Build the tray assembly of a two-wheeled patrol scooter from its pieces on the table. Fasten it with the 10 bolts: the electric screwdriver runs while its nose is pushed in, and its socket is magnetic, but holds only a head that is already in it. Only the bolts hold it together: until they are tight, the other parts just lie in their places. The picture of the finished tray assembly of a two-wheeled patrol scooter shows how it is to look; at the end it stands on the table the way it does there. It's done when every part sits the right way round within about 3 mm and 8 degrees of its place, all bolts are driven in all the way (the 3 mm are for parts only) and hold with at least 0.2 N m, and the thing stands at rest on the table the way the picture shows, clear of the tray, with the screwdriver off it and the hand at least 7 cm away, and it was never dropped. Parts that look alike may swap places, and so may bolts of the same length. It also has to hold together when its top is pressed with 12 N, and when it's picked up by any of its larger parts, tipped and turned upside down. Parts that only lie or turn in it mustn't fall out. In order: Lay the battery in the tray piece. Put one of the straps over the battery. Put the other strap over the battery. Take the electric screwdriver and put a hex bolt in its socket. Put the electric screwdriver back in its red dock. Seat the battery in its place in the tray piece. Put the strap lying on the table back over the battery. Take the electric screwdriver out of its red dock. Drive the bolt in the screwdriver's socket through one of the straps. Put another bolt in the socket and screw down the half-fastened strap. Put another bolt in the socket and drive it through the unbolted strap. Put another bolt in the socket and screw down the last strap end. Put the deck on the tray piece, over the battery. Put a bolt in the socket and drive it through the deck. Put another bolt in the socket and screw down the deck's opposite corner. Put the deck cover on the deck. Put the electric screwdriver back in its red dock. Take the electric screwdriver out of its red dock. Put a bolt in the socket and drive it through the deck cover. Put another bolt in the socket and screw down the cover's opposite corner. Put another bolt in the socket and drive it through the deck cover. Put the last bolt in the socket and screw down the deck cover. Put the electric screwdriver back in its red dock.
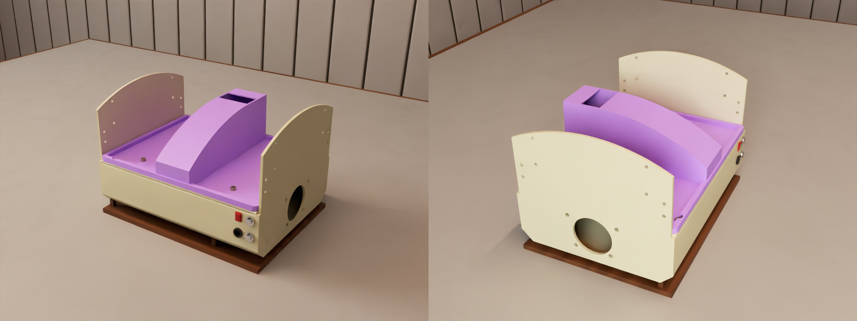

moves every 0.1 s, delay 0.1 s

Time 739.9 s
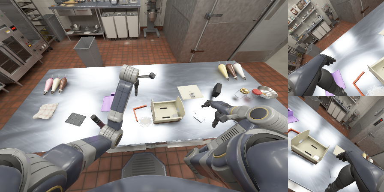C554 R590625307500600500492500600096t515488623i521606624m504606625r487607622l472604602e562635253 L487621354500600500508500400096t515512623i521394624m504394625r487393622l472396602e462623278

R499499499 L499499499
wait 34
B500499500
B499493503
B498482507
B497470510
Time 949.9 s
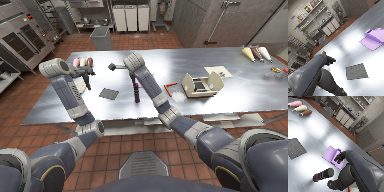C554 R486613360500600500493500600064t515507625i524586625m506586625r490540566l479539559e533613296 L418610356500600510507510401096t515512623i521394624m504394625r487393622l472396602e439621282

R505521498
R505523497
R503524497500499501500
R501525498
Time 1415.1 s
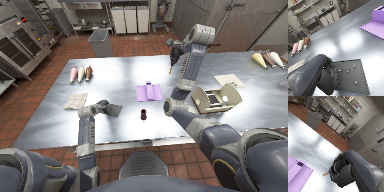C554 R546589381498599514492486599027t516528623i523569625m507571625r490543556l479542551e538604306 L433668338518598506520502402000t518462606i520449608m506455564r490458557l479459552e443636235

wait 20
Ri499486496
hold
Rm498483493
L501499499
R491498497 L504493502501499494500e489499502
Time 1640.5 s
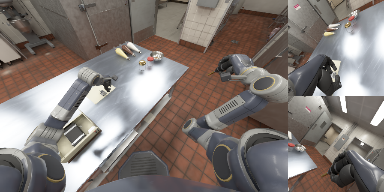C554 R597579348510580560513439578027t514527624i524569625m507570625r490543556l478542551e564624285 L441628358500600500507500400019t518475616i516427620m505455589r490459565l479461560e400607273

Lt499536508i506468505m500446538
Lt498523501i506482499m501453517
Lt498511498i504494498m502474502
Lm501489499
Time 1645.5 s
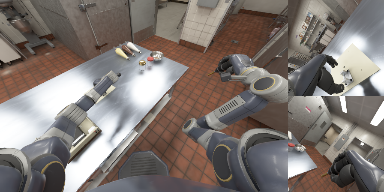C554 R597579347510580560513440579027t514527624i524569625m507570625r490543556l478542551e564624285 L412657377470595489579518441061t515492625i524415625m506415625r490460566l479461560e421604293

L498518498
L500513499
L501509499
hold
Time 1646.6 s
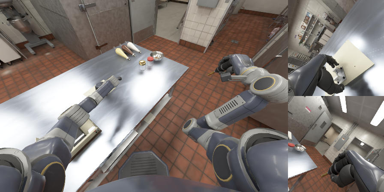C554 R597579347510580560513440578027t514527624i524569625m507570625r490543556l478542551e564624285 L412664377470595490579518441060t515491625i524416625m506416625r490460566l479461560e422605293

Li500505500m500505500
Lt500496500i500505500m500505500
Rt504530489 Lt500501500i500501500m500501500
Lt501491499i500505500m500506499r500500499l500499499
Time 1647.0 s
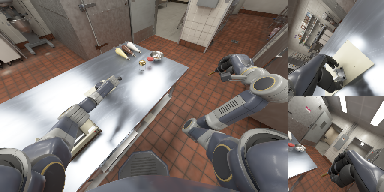C554 R597579347510580560513440578027t514527624i524569625m507570625r490543556l478542551e564624285 L412664377470595490579518441045t515483625i524423625m506424625r490460566l479461560e422605293

Lt502477495i499511499m500512497r500500497l501500497
Lt503467490i499517497m500516495l501500497
Lt503468488i499516496m499517494r500500497l501500497
Lt503465487i498516496m499518494r500500497l501500497
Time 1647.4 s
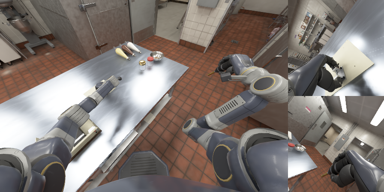C554 R597579347510580560513439578027t514527624i524569625m507570625r490543556l478542551e564624285 L412664377471595489579518441032t516476624i524429625m506429624r490460562l479461556e422605293

Lt503463485i498518495m499520493r500500497
Lr500500497l500500498
Lm500520493r500500497l500500498
Ll500499498
Lt504463485r500499498
Ll500499499
Lr500499499l500499499
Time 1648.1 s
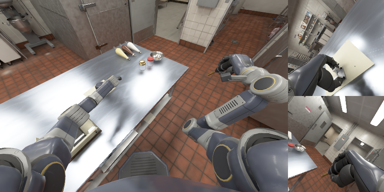C554 R597579347510580560513439578027t514527624i524569625m507570625r490543556l478542551e564624285 L412664377471595489579518442032t516476624i524430625m506429625r490459557l479459551e422605293

Lr499499499
Ll500499499
Lr499499499
Lr500499499
hold
Lr500499499
hold
Lm499520492
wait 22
Lt503463485
hold
hold
hold
hold
L500498499
L500494499
L501487498500503501500
L502477496500509501500
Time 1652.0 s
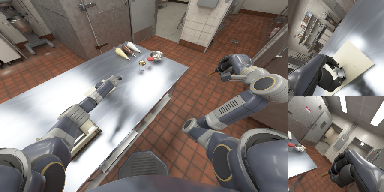C554 R597579347510580560513440579027t514527624i524569625m507570625r490543556l478542551e564624285 L413663377471595489579517441032t516476624i524430625m506429625r490457556l478458551e421605292

L504470494500516501500
L504471492500521502500
L504475491500523502500e473502479
L505478491500523502500m499521491
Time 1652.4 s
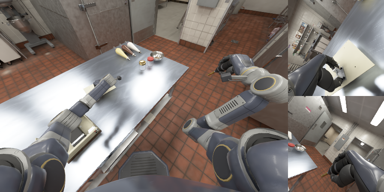C554 R597579347510580560513439578027t514527624i524569625m507570625r490543556l478542551e564624285 L414652375467594496560518422032t515476624i524430625m506429625r490457556l478458551e410607283

L506479491500524502500t505463485
L506479491500524502500
L505478491501523502500e478495479
L505478490501523502500
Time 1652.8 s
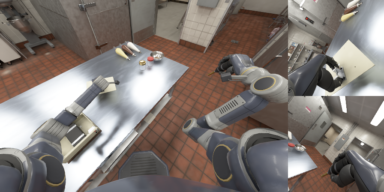C554 R597579347510580560513440579027t514527624i524569625m507570625r490543556l478542551e564624285 L416644371466594507527517405032t515476624i524430625m505429625r490457556l478458551e400606273

L505478490501524502500
L504479490501524502500
L503478491501523502500e479485482
L503478491501523502500
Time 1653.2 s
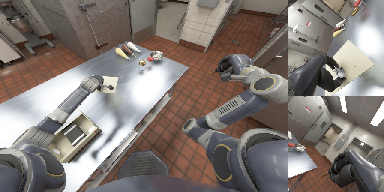C554 R597579347510580560513439578027t514527624i524569625m507570625r490543556l478542551e564624285 L418636368467592520491518402032t515476624i524430625m505429625r490457556l478458551e391602264

L504478491501524501500
L505478491502524501500e480476486
L505478491502524501500
L505479491501524501500
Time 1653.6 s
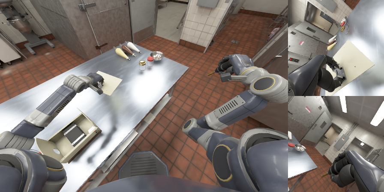C554 R597579347510580560513440579027t514527624i524569625m507570625r490543556l478542551e564624285 L420627365474591531455517412031t515476624i524430625m505429625r490457556l478458551e382591258

L504478492502523500500
L503477491502523500500m500521491
L503478492502522500500
L503481494502518499500
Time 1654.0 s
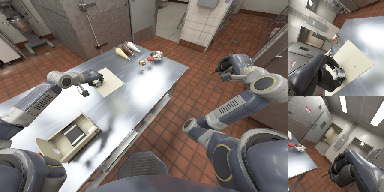C554 R597579347510580560513440579027t514527624i524569625m507570625r490543556l478542551e564624285 L422619362485590540427516434031t515476624i524430625m506429625r490457556l478458551e378583255

L503485495502512499500e500500501
L502491497501506499500
hold
hold
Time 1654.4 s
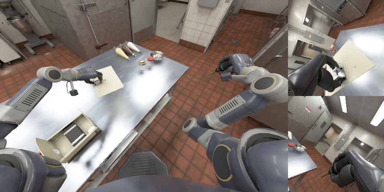C554 R597578347510580560513440579027t514527624i524569625m507570625r490543556l478542551e564624285 L423614361491590543417517447031t515476624i524430625m507429625r490457556l478458551e378582255

hold
hold
L501497498502500498500t505463485
hold
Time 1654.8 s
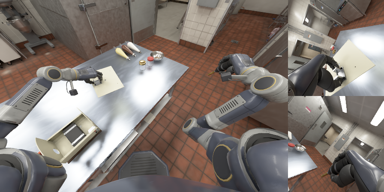C554 R597578347510580560513440579027t514527624i524569625m507570625r490543556l478542551e565624285 L423614361491590543417518446031t515476624i524430625m507429625r490457556l478458551e378583255

hold
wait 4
Lt506462485
hold
hold
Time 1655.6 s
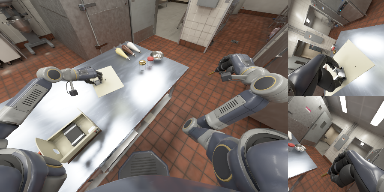C554 R597578347510580560513440579027t514527624i524569625m507570625r490543556l478542551e564624285 L423614361492590543418519447031t516476624i524430625m507429625r490457556l478458551e378583254

Le506513503
Le513529505
Le518536506
Lt504462485e526546509
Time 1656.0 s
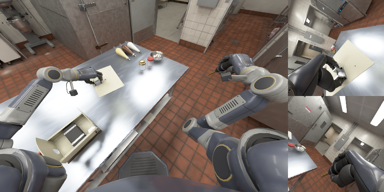C554 R597578347510580560513440579027t514527624i524569625m507570625r490543556l478542551e564624285 L423614361492590544417518447031t517476624i524430625m506430625r490457556l478458551e382592256

Le525538510
Le524530510
Le533538514
Le530529513
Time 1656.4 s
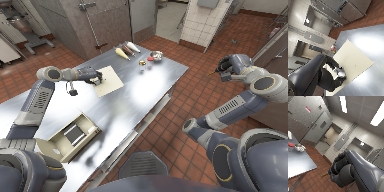C554 R597579347510580560513439579027t514527624i524569625m507570625r490543556l478542551e564624285 L423614361492590544417519447031t517476624i524430625m506430625r490457556l478458551e393607259

Le527522513
Lt503463485e527519513
Le527516513
Le527513513
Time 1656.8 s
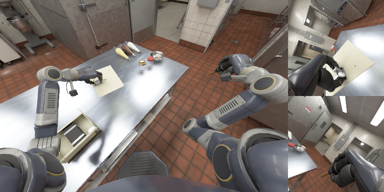C554 R597579347510580560513440579027t514527624i524569625m507570625r490543556l478542551e564624285 L423614361492590544417519447031t517476624i524430625m506430625r490457556l478458551e405616265

Le526511513
Le526509514
Le525507514
Le525505513
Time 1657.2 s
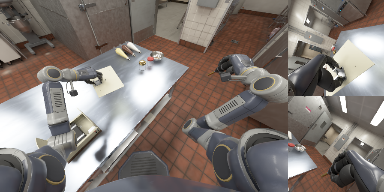C554 R597579347510580560513440579027t514527624i524569625m507570625r490543556l478542551e564624285 L423614361492590544417519447031t516476624i524430625m506430625r490457556l478458551e417621270

Le523503512
Li497516496
hold
Lm499521490
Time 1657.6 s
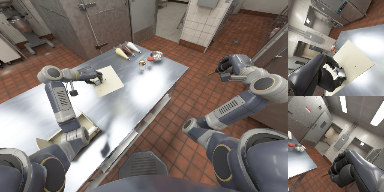C554 R597579347510580560513440579027t514527624i524569625m507570625r490543556l478542551e564624285 L423615361492589544417519447031t516476624i524430625m506430625r490457556l478458551e422622273

hold
hold
hold
hold
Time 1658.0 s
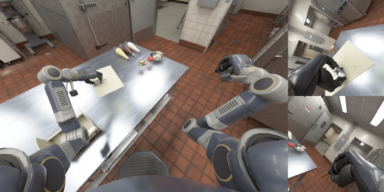C554 R597579347510580560513440579027t514527624i524569625m507570625r490543556l478542551e564624285 L423614361492589544417519447031t516476624i523430625m506430625r490457556l478458551e423622273

hold
B497503500
B490510500
B481519500
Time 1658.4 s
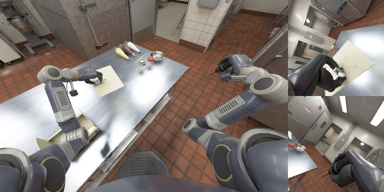C554 R597580347510580559513440579027t514527624i524569625m507570625r490543556l478542551e563624283 L423614360492590544417518447031t516476624i523430625m506430625r490457556l478458551e421622271

B473527500
B466534500
B461539500
B458543500
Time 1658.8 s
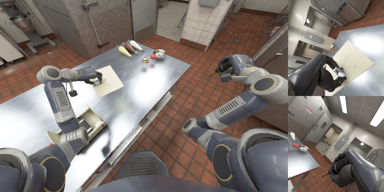C554 R597579347510580560513439578027t514527624i524569625m507570625r490543556l478542551e562624282 L423614360492589544417519447031t516476624i523430625m506430625r490457556l478458551e420622270

B457544500
Li498516495 B456544500
Lt503463485 B457543500
B460540500
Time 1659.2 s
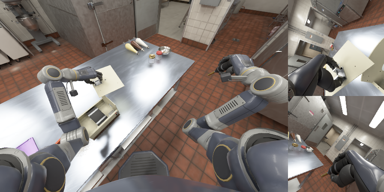C554 R597579347510580560513440579027t514527624i524569625m507570625r490543556l478542551e562624282 L423614361492590544417519447031t516476624i523430625m506430625r490457556l478458551e420622270

B465535500
B472529500
B479522500
B487514500
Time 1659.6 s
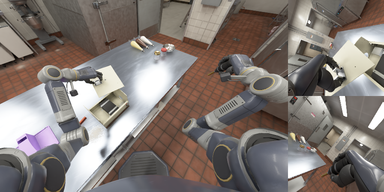C554 R597579348510579560513439578027t514527624i524569625m507570625r490543556l478542551e564624285 L423614361492589544417519447031t515476624i523430625m506430625r490457556l478458551e422622273

hold
hold
hold
hold
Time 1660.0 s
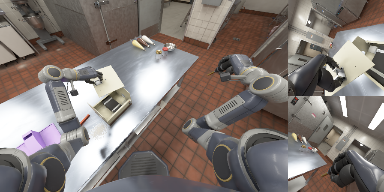C554 R597579348510580559513440579027t514527624i524569625m507570625r490543556l478542551e564624285 L423615361492590544417519447031t515476624i523430625m506430625r490457556l478458551e423622273

hold
hold
hold
hold
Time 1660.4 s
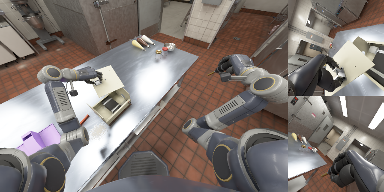C554 R597579347510580560513439578027t514527624i524569625m507570625r490543556l478542551e564624285 L423614361492589544417519447031t515476624i523430625m506430625r490457556l478458551e423622273

hold
hold
hold
hold
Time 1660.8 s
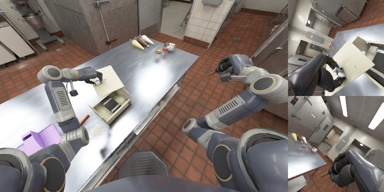C554 R597579347510580560513440579027t514527624i524569625m507570625r490543556l478542551e564624284 L423614361492590544417519447031t515476624i523430625m506430625r490457556l478458551e422622273

hold
hold
hold
hold
hold
hold
Lt504463485
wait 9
L500497498501501499500
L500497496501505499500
L501497494502511500500
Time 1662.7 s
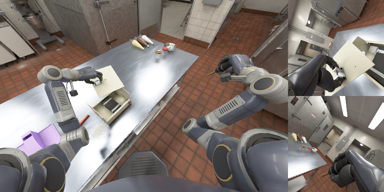C554 R597579347510580560513440579027t514527624i524569625m507570625r490543556l478542551e564624285 L423614361493589544417519448031t515476624i523430625m506430625r490457556l478458551e422622273

Ri498487497 L501497492503516500500
L502497491503520499500
L502497490503522499500
L501498490502523499500
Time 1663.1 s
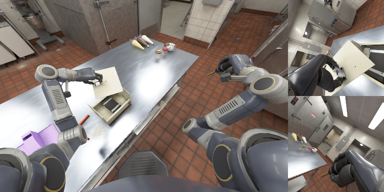C554 R597579347510580560513440579027t514527624i524569625m507570625r490543556l478542551e564624285 L424614358504588547406519473031t515476624i523430625m506430625r490457556l478458551e419619275

L501498490502523499500
L503497491503522499500e487487508
L503497491503522499500e482485505
L502497491502522498500e479482504
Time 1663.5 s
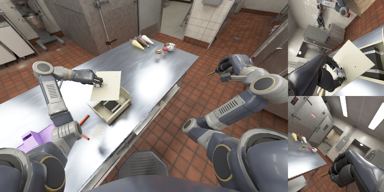C554 R597579347510580560513440579027t514527624i524569625m507570625r490543556l478542551e564624285 L426614355521586546402519508031t515476624i523430625m507430625r490457556l478458551e413613278

L502497491502522498500e479480505
L502497491502522498500e481478506
L502498491502522498500e483476508
L503498491501522498500e482473507
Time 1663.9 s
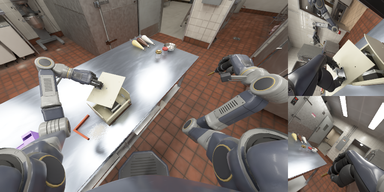C554 R597579347510580560513439578027t514527624i524569625m507570625r490543556l478542551e564624284 L427615351537585539411520541031t515476624i523431625m507430625r490457556l478458551e404604280

L502498492501518498500e481473506
L500497494501512498500e485476504
L500497496500506498500t505463485
hold
